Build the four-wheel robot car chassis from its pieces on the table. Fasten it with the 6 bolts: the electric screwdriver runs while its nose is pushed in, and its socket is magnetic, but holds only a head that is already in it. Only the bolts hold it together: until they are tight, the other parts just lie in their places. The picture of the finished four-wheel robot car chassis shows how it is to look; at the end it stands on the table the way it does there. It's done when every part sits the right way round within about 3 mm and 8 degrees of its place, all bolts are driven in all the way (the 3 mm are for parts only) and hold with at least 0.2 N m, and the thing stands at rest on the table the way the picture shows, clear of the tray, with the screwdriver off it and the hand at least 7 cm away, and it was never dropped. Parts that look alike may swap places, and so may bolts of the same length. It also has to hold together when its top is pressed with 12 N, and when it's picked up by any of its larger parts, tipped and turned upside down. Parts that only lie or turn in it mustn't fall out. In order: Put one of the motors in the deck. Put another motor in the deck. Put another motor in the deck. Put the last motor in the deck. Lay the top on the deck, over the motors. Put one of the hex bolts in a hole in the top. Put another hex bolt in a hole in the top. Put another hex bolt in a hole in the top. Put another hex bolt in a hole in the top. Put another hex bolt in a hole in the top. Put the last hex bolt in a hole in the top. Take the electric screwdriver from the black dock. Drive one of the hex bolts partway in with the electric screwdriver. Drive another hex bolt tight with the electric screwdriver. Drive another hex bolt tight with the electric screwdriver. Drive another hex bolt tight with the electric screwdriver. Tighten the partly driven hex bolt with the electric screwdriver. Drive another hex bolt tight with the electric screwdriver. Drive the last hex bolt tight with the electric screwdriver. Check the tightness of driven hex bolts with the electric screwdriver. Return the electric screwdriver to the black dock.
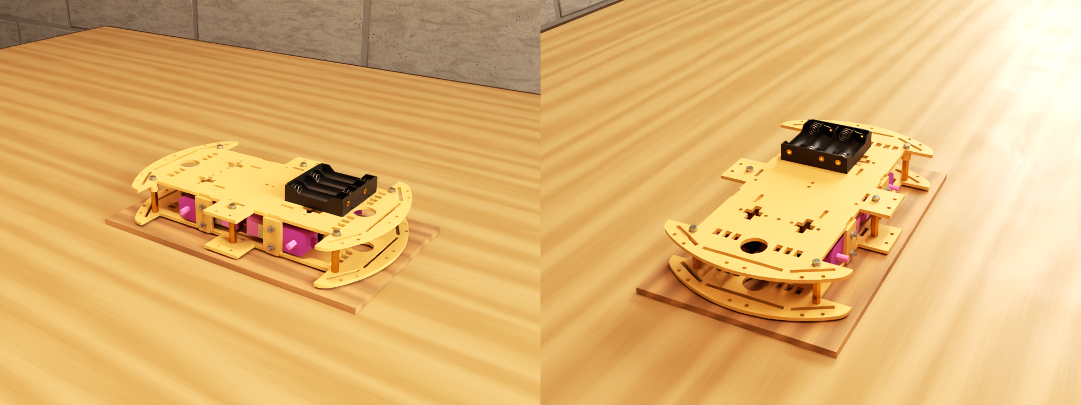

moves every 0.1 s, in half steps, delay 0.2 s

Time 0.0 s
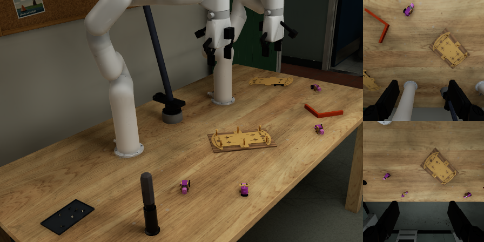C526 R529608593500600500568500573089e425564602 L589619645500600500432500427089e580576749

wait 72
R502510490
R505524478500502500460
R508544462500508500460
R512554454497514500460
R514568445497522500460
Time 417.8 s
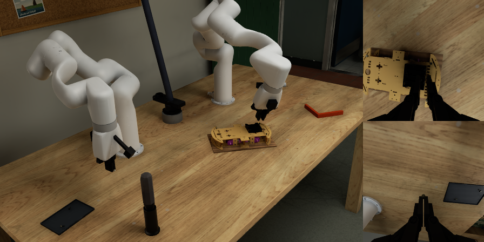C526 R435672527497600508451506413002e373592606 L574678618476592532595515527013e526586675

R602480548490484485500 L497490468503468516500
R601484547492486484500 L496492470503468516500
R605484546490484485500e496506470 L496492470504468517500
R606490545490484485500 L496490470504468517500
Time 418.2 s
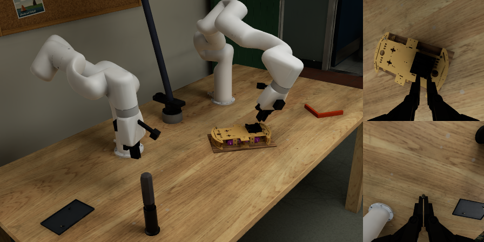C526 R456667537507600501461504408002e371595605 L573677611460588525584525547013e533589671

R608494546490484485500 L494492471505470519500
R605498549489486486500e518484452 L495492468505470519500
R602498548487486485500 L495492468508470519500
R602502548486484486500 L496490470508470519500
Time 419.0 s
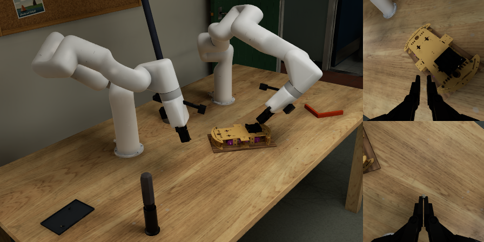C526 R496666556525596490481494402002e381586589 L571673599433574510551535578013e545595666

R603512547486484486500e611438494 L499490470512474521500
R604512544486486486500 L497490468512474521500
R605512546484486487500 L495490468512476524500
R601514547487488490500 L493492467512478524500
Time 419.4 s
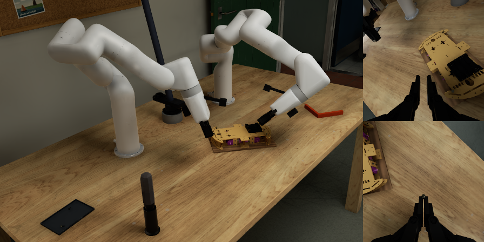C526 R521668567536592483491485402002e408570585 L570670591420560501527534590013e554600663

R596512545491490492500 L492492465513478523500e521524491
R581512532494494492500 L486496467511482517500
R570512525 L483500470507488512500
R551514515497498497500 L479504478504494507500
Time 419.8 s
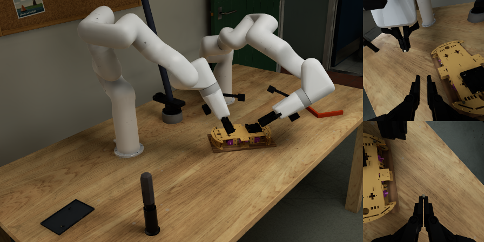C526 R539670576541589479497478403002e428564592 L569669585413549494510528595013e558603662

R538514505 L480508491
R526518500 L485506497
R516516494 L486506499
R511512494499500498500 L489508499
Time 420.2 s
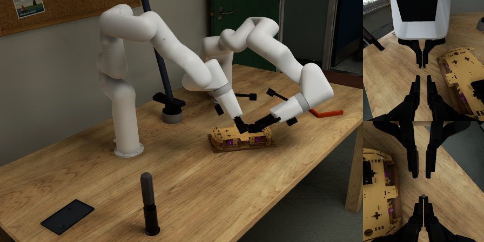C526 R551674580543587478499476403002e444564602 L565670581411544491502525597013e558605661

R507510496 L492506499
R505508496 L496502498
R502504499
R500500500
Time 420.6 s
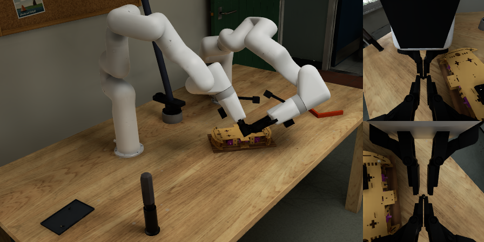C526 R553676579544587477498476403002e448565604 L563671580411544491502525597013e557605661

hold
hold
hold
hold
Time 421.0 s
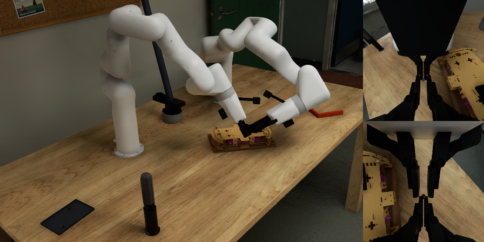C526 R553677579544587477498476403002e448565604 L563671580411544491502525597013e557605661

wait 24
L494502499
L489504499
L484506500
L487504500
L490504498
L493502498
